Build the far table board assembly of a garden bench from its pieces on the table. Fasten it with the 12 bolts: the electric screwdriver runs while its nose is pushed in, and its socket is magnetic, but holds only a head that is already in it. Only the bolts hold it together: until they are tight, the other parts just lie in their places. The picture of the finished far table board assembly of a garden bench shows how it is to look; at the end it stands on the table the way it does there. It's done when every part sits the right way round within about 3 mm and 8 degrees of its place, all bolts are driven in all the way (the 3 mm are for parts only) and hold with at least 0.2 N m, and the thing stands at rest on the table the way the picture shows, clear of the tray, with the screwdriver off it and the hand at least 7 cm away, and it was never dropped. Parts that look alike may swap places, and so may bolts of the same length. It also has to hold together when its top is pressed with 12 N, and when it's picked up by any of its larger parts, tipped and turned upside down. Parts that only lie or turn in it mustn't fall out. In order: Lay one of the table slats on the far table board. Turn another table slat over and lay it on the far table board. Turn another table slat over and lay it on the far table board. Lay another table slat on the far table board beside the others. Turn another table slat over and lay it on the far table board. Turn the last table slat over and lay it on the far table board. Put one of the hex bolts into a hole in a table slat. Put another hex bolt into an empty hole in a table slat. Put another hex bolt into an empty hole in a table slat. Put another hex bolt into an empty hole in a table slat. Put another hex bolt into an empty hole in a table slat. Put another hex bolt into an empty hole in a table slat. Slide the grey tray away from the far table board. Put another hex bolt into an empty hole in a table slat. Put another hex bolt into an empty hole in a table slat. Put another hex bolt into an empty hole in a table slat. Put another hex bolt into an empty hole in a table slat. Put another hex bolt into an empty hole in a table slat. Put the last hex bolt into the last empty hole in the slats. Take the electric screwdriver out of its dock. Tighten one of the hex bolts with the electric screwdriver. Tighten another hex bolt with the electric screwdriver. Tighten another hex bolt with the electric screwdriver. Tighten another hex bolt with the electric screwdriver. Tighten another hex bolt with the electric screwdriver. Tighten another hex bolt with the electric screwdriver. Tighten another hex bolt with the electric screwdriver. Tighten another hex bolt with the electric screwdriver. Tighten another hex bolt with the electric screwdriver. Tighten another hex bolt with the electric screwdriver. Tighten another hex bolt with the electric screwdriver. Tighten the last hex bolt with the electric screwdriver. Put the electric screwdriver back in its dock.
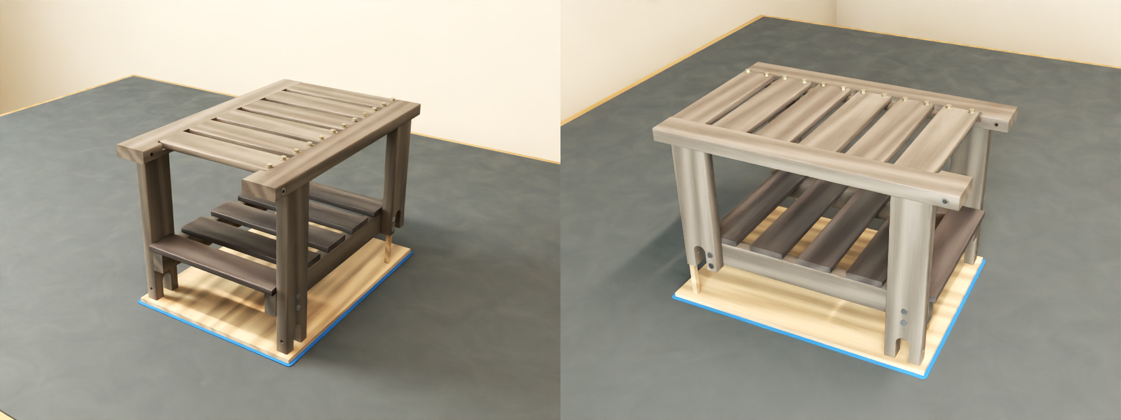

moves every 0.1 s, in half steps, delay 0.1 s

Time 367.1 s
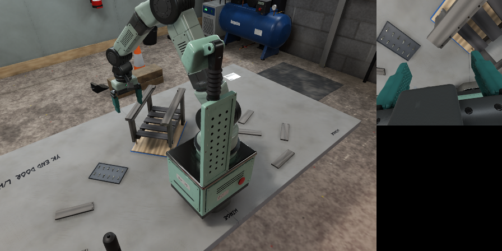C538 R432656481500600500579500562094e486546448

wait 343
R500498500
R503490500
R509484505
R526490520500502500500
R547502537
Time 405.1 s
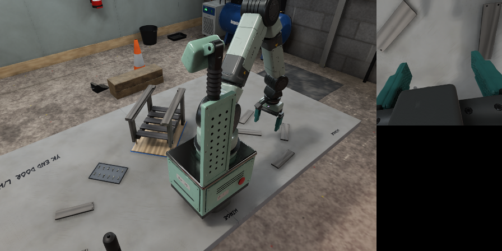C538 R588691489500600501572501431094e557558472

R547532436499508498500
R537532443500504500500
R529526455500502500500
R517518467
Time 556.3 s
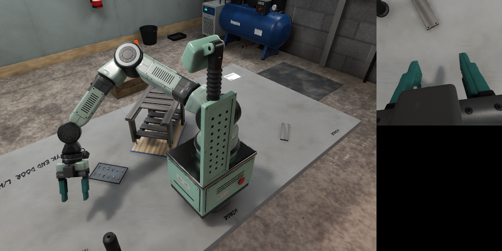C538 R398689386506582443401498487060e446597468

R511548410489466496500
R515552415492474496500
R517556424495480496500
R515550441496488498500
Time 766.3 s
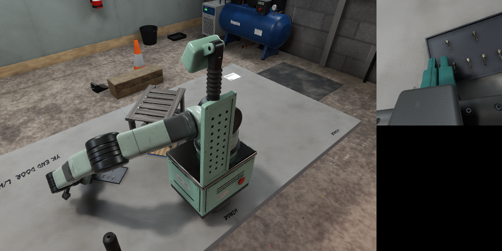C538 R390717447518563576594511469006e439628383

R509422518491500502500
R515410526485500504500
R524408537479500506500
R531412544474498505500
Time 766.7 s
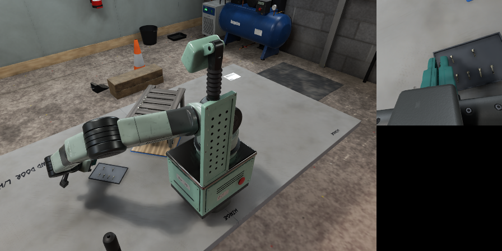C538 R392702451516568572594511468006e440611383

R536418550471498508500
R539426553468498507500
R540434558466498509500
R542440564466498509500
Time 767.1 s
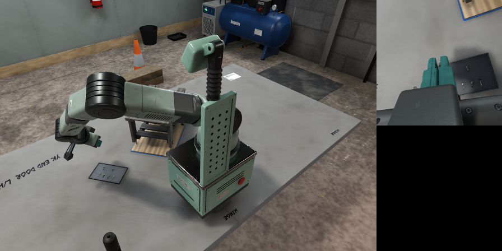C538 R399685461511581557594509468006e445584395

R543446568468500507500
R545452569468500507500
R551458572467500510500
R552464574467498510500
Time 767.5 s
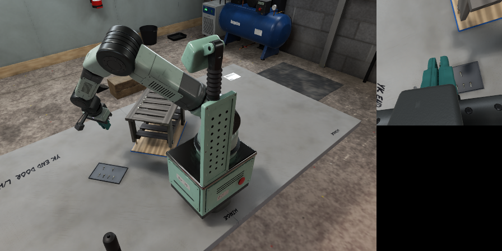C538 R407674474506593537594507467006e454565417

R549470573468498507500
R553472578468500507500
R554474580467500510500
R552478584467500510500
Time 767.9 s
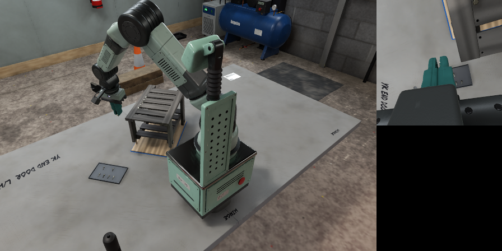C538 R418667490499599514594505466005e465556441

R553480588466500509500
R551484585466498509500
R552488586469500509500
R552492586470500510500
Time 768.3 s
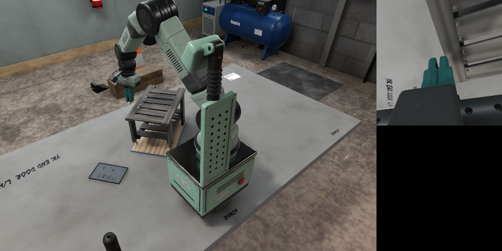C538 R429663507493599490594503466005e474557461

R550500580475500507500
R550506578481500505500
R540512565488500504500
R533516553494500502500
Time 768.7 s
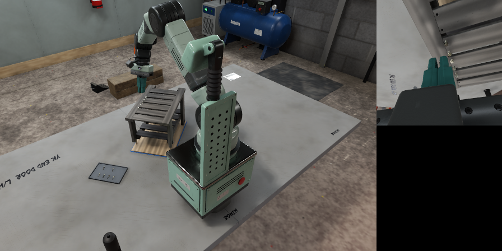C538 R439662524488595472594502465005e480565478

R522518538
R514520525500500500500
R508516514
R504508505
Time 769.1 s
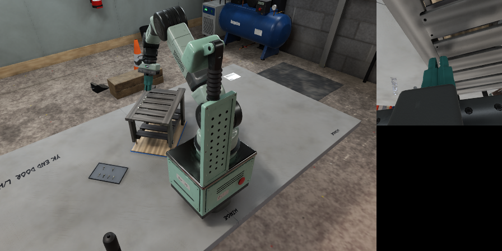C538 R445665533487594470594502465005e481571485

hold
hold
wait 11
R500502497
R499504493
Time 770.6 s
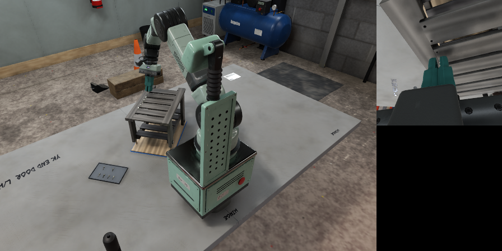C538 R445666533486594470594502465005e481572486

R498506491
R498506491
R498508494
R499508496
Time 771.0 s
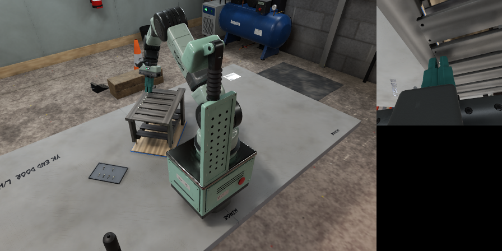C538 R445667532486594470594502465005e481571485

R500508500
R500506500
R501506502
hold
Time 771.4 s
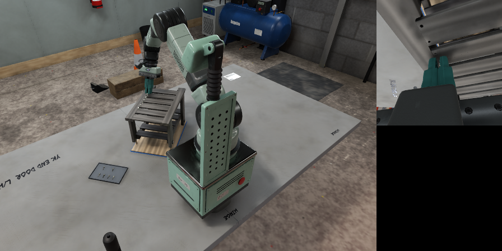C538 R445669532486594470594502465005e481572485

hold
R500500500
hold
hold
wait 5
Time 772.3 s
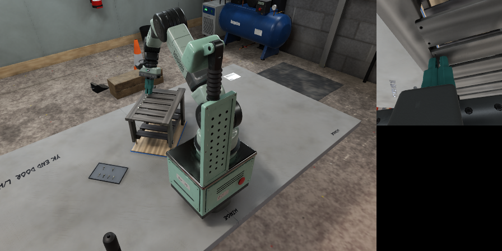C538 R445669532486594470594502465005e481572486

hold
hold
hold
hold
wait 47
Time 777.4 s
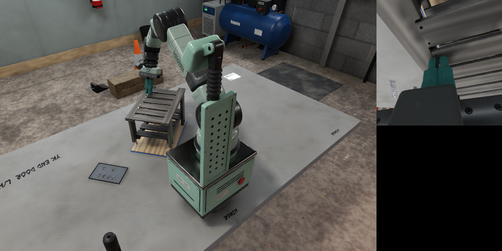C538 R445669532486594470594502465005e481572486

hold
hold
hold
hold
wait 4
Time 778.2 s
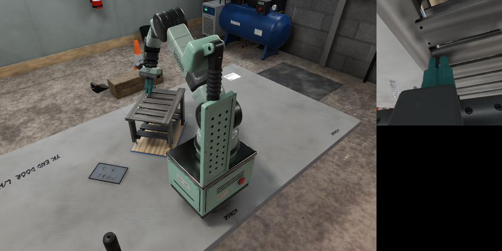C538 R445669532486594470594502465005e481572486

hold
hold
hold
hold
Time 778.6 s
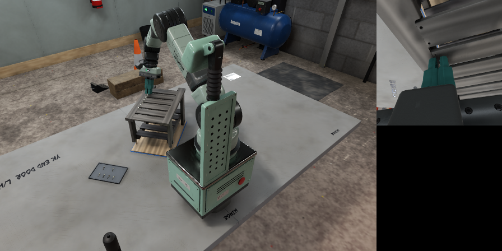C538 R445669532486594470594502465005e481572486

hold
hold
hold
hold
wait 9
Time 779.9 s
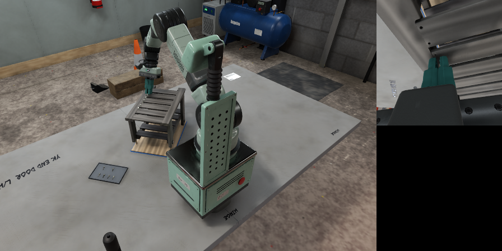C538 R445669532486594470594502465005e481572486

hold
hold
hold
hold
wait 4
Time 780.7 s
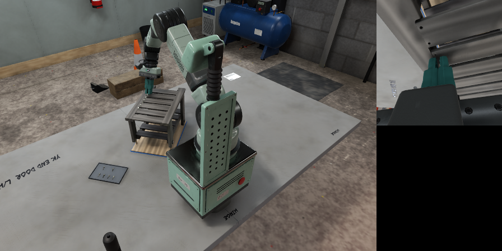C538 R445669532486594470594502465005e481572486

hold
hold
hold
hold
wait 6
